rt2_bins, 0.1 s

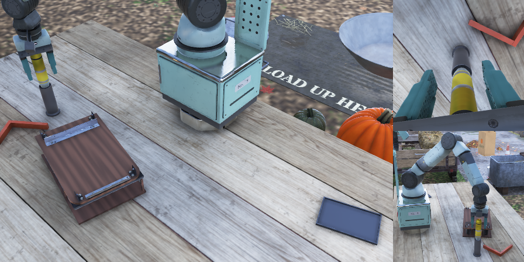R 355 -366 180, 0 0 -100, 94 -35 0, 62. Camera 835 708 871, -56 -51 -66, -67 75 -1

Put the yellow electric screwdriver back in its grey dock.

0 132 138 133 128 128 128 86
